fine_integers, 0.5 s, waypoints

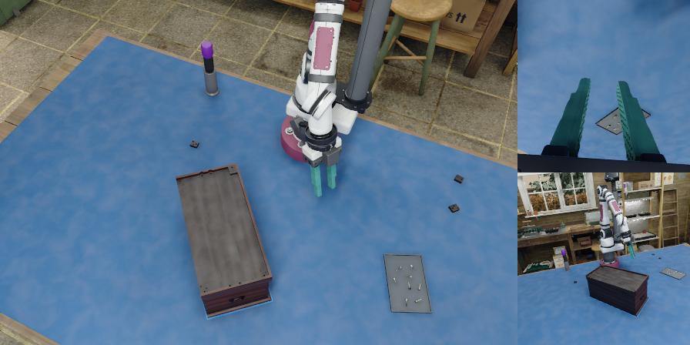R 242 119 160, 15 22 -96, -85 53 0, 30. Camera 835 221 1068, -51 -24 -82, -42 91 0
24241,11928,15971,-13985,25362,1862,3012

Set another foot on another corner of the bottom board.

14827,28373,12465,-17827,24880,977,3012
